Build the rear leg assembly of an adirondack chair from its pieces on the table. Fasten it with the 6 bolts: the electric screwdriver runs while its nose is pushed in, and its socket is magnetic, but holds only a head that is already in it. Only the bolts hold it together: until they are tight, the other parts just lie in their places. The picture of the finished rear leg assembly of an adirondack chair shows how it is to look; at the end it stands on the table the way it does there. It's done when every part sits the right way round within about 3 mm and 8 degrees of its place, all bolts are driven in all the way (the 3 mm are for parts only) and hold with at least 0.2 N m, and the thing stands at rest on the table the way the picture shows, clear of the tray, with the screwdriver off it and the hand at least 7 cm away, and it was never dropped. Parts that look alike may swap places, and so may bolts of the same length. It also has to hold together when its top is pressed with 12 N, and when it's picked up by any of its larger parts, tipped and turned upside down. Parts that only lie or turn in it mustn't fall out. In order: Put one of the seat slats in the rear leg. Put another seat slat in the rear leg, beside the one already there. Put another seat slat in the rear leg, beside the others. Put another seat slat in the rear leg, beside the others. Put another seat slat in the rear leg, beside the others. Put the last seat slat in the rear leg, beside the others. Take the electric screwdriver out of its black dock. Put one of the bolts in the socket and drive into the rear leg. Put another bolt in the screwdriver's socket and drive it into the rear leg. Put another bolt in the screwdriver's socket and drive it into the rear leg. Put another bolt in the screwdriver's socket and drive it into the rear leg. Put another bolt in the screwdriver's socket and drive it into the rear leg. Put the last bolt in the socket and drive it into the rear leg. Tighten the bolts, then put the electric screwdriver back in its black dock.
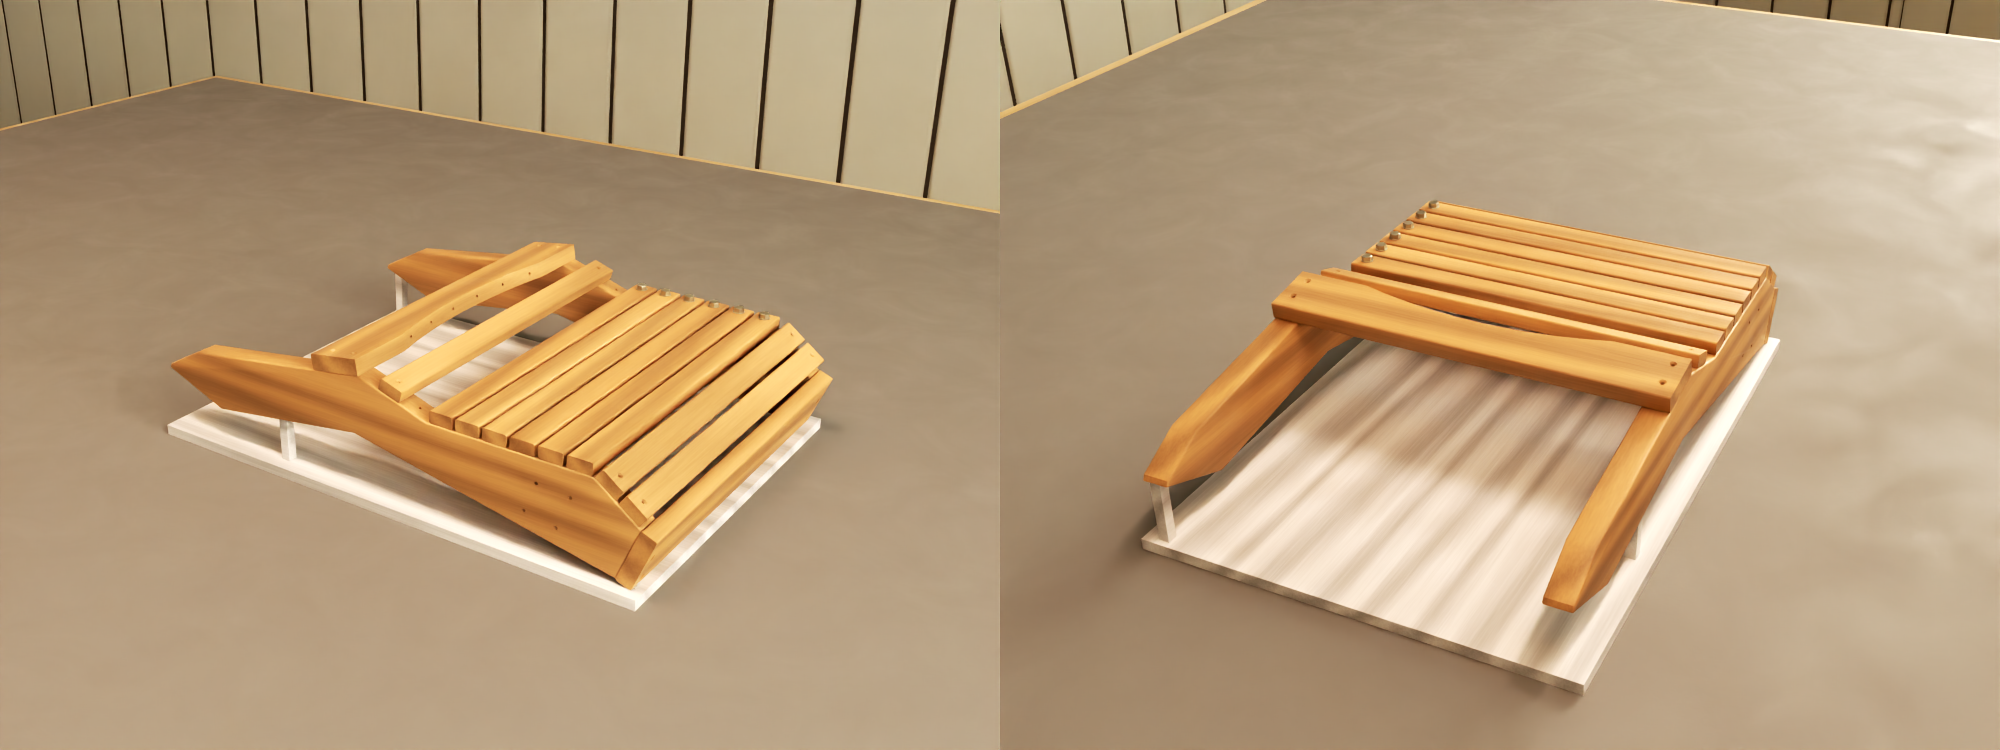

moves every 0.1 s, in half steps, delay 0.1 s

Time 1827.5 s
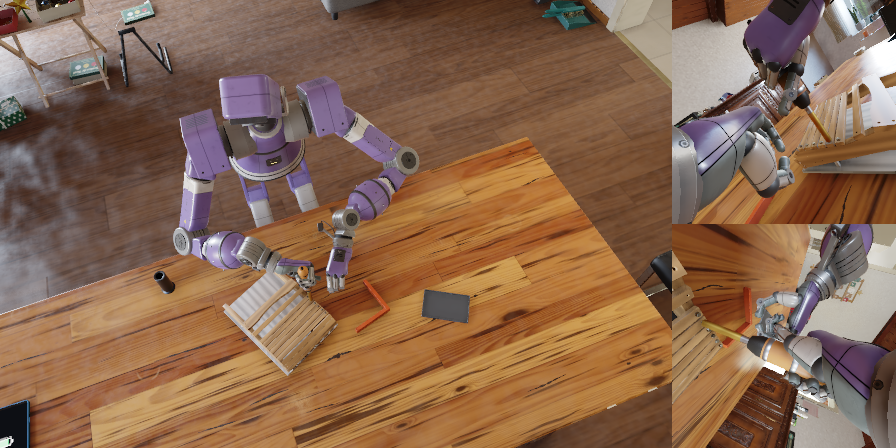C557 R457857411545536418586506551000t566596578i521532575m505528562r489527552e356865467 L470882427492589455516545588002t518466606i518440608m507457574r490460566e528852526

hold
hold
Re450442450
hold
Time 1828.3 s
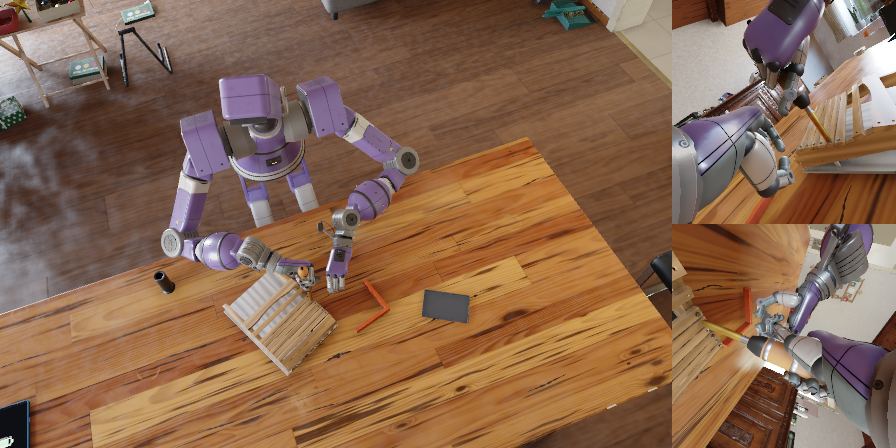C557 R457857411545536418586506550000t566596578i521532575m505528562r489528552e350858461 L470882427492589455516545588002t518466606i518440608m507457574r490460566e528852526

hold
hold
hold
hold
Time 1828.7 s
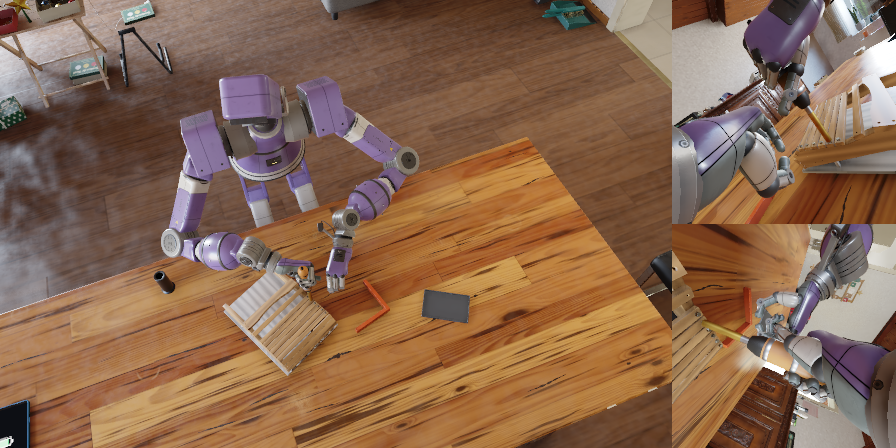C557 R457857411545536418586506551000t566596578i521532575m505528562r489528552e350858461 L470882427492589455516545588002t518466606i518440608m507457574r490460566e528852526

hold
hold
hold
hold
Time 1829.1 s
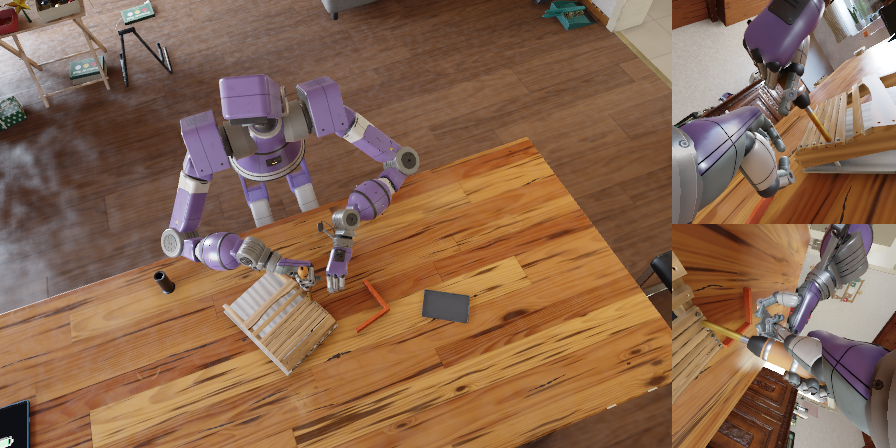C557 R457857411545536418586506551000t566596578i521532575m505528562r489528552e350858461 L470882427492589455516545588002t518466606i518440608m507457574r490460566e528852526

hold
hold
hold
hold
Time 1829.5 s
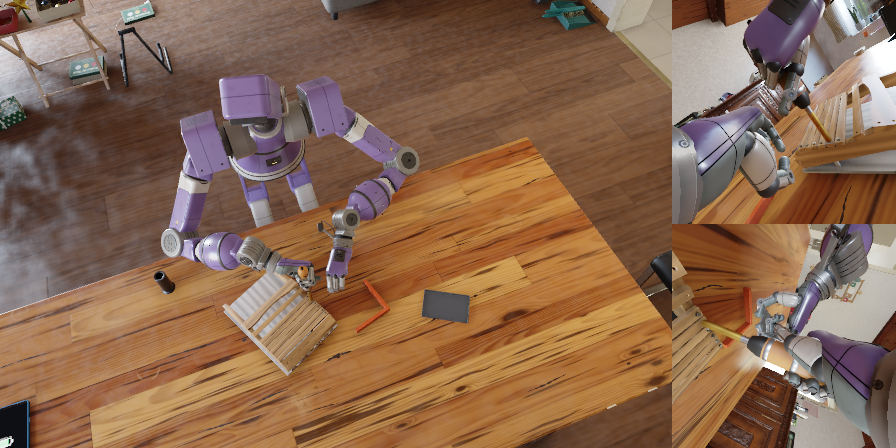C557 R457857411545536418586506551000t566596578i521532575m505528562r489528552e350858461 L470882427492589455516545588002t518466606i518440608m507457574r490460566e528852526

hold
hold
hold
hold
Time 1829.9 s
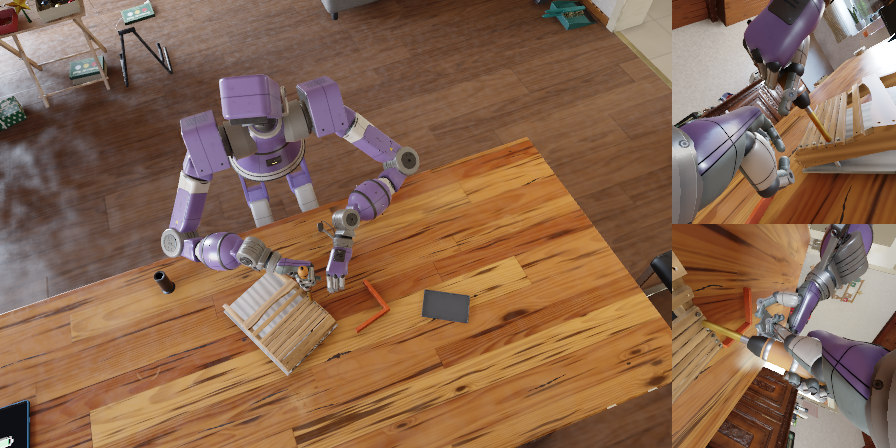C557 R457857411545536418586506551000t566596578i521532575m505528562r489528552e350858461 L470882427492589455516545588002t518466606i518440608m507457574r490460566e528852526

hold
hold
hold
hold
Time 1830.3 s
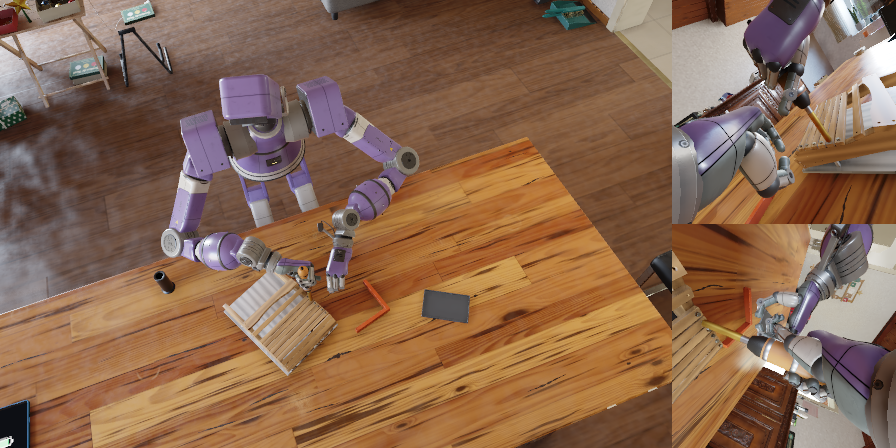C557 R457857411545536418586506551000t566596578i521532575m505528562r489528552e350858461 L470882427492589455516545588002t518466606i518440608m507457574r490460566e528852526

hold
hold
hold
hold
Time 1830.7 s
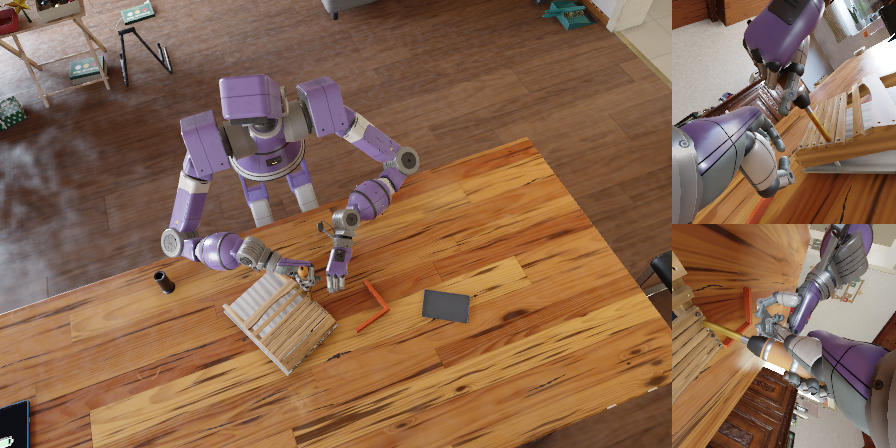C557 R457857411545536418586506551000t566596578i521532575m505528562r489528552e350858461 L470882427492589455516545588002t518466606i518440608m507457574r490460566e528852526

hold
hold
hold
hold
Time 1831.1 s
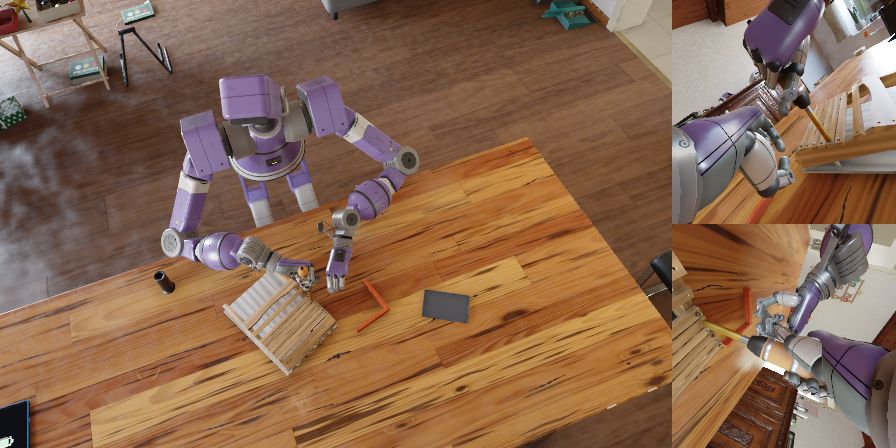C557 R457857411545536418586506551000t566596578i521532575m505528562r489528552e350858461 L470882427492589455516545588002t518466606i518440608m507457574r490460566e528852526

hold
hold
hold
hold
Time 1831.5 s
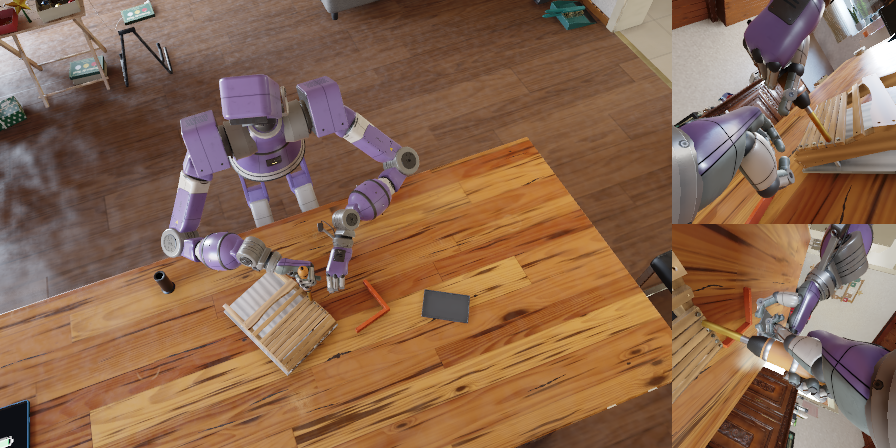C557 R457857411545536418586506551000t566596578i521532575m505528562r489528552e350858461 L470882427492589455516545588002t518466606i518440608m507457574r490460566e528852526

hold
hold
hold
hold
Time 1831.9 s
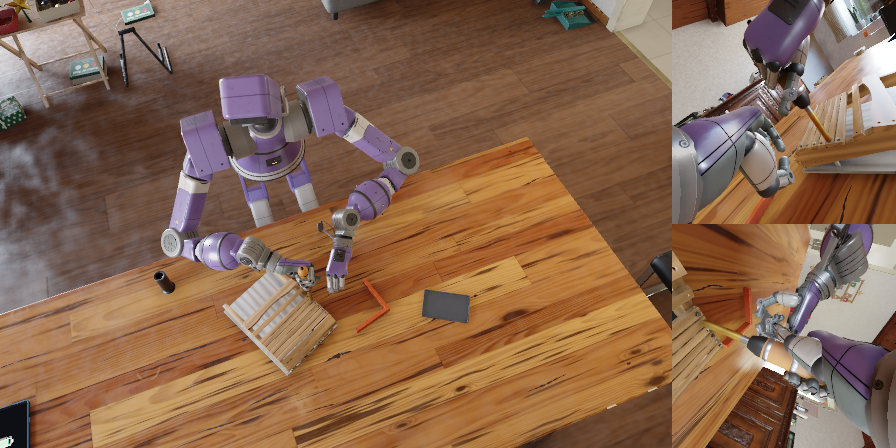C557 R457857411545536418586506551000t566596578i521532575m505528562r489528552e350858461 L470882427492589455516545588002t518466606i518440608m507457574r490460566e528852526

hold
hold
hold
hold
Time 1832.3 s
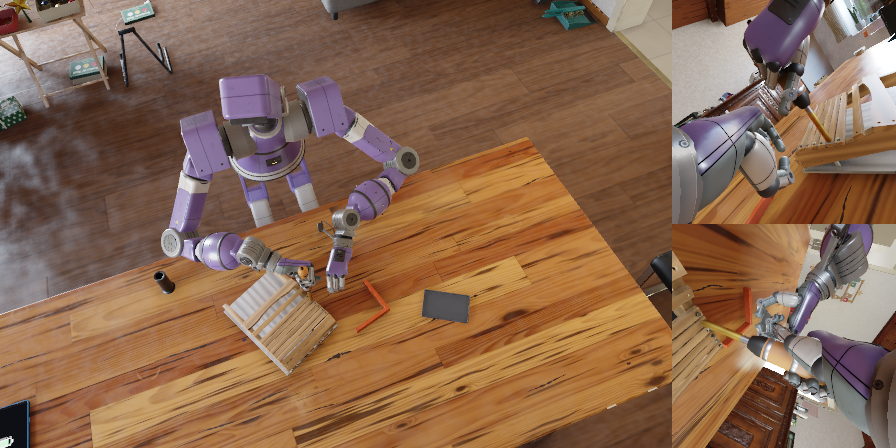C557 R457857411545536418586506551000t566596578i521532575m505528562r489528552e350858461 L470882427492589455516545588002t518466606i518440608m507457574r490460566e528852526

R500502500
R500506500503500500500
R499508499
R500508497
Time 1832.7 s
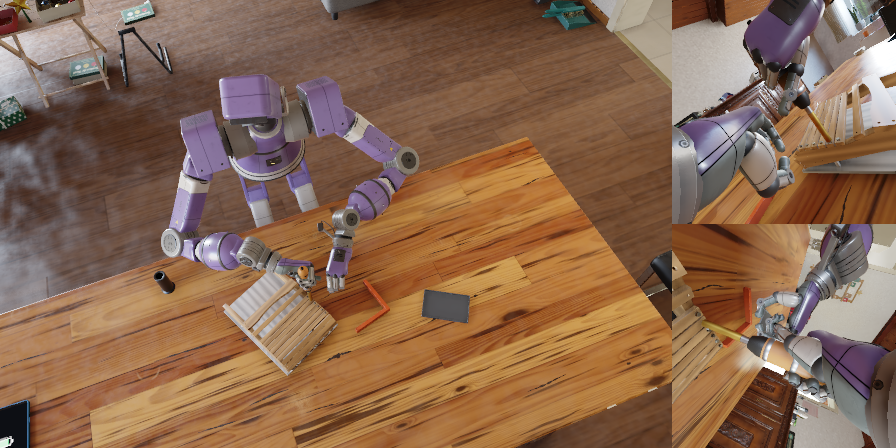C557 R457857411545536419586506551000t566596578i521532575m505528562r489528552e350858461 L470882427492589455516545588002t518466606i518440608m507457574r490460566e528852526

R501508499
R500506500
R499506499501500499500
R500508497
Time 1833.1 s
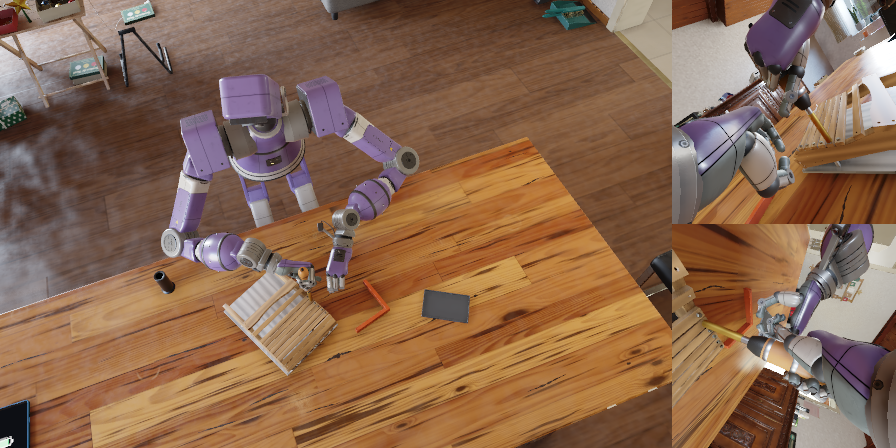C557 R457858411545537419586506551000t566596578i521532575m505528562r489527552e350858461 L470882427492589455516545588002t518466606i518440608m507457574r490460566e528852526

hold
hold
R499508499
hold
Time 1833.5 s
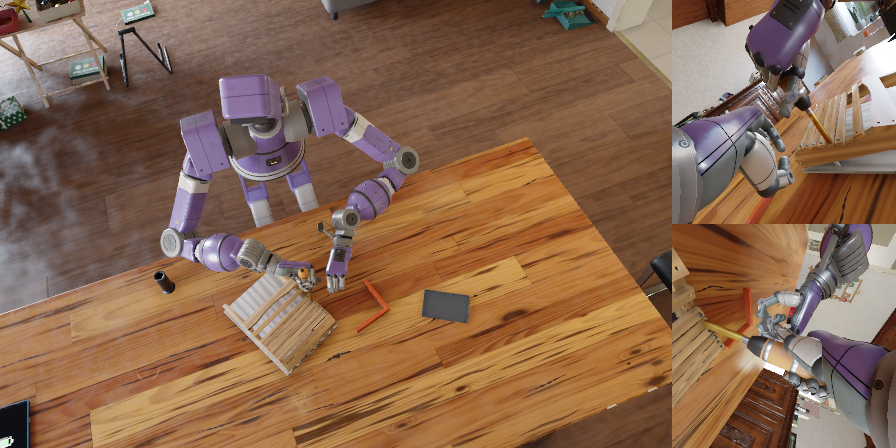C557 R457859410546537419586505551000t566595578i521532575m505528562r489528552e349858461 L470882427492589455516545588002t518466606i518440608m507457574r490460566e528852526

hold
R500508500
hold
R500510500
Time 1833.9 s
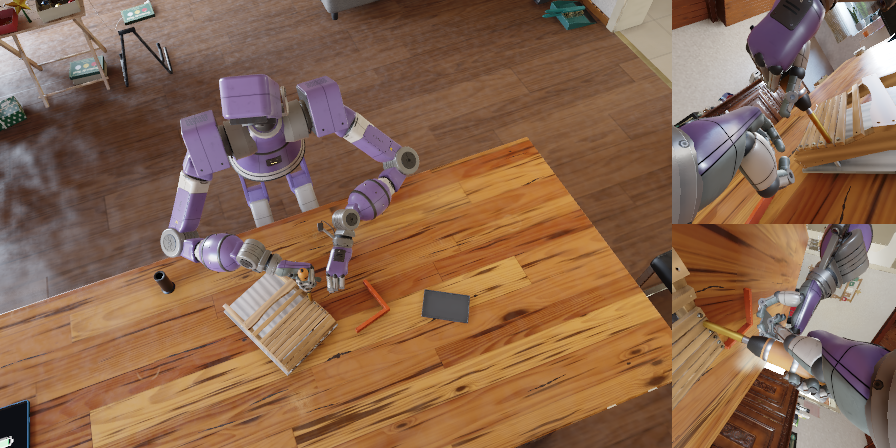C557 R457859410546537419586505551000t566596578i521532575m505528562r489528552e349858461 L470882427492589455516545588002t518466606i518440608m507457574r490460566e528852526

hold
hold
hold
hold
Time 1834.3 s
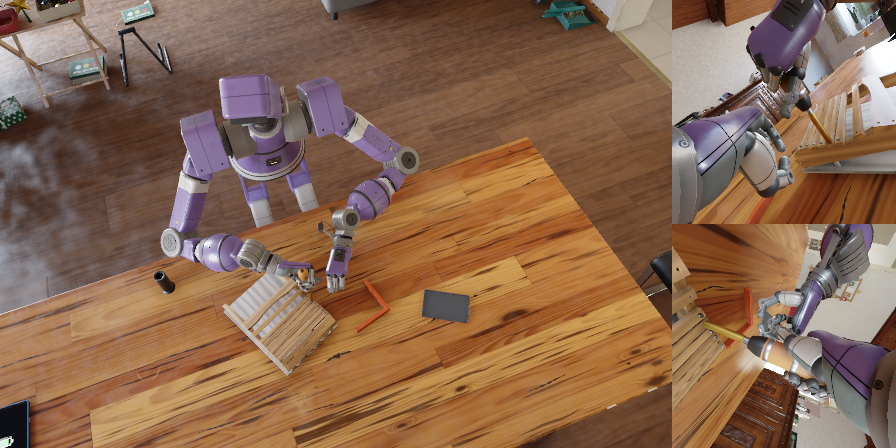C557 R457859410546537419586505551000t566596578i521532575m505528562r489528552e350858461 L470882427492589455516545588002t518466606i518440608m507457574r490460566e528852526

hold
hold
hold
hold
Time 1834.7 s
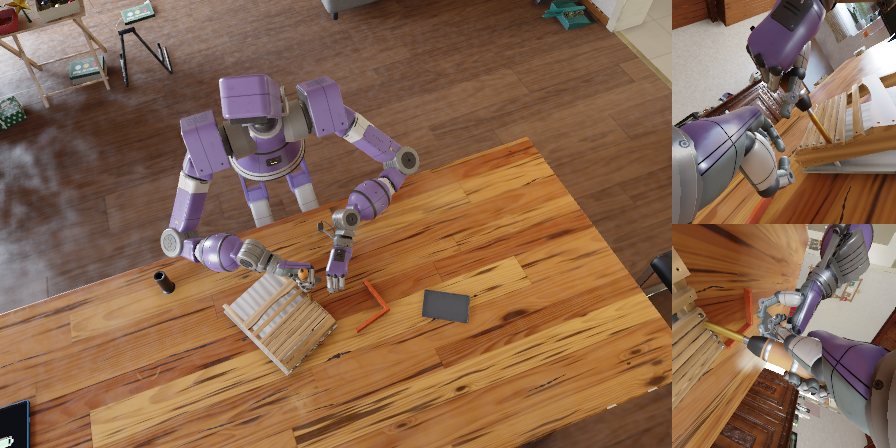C557 R457859410546537419586505551000t566596578i521532575m505528562r489528552e350858461 L470882427492589455516545588002t518466606i518440608m507457574r490460566e528852526

hold
Re475458472
hold
hold
